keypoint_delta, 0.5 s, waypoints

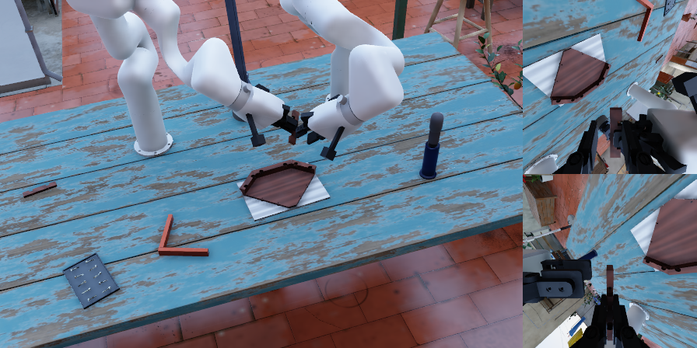R 4 876 1171, 74 66 11, -66 67 35, 6. L 56 874 1122, -66 67 35, -74 -67 -12, 31. Camera 1113, -5 67 74, 100 7 0

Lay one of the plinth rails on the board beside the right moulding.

R517510499464539494468525490 L528452484521507531522506513
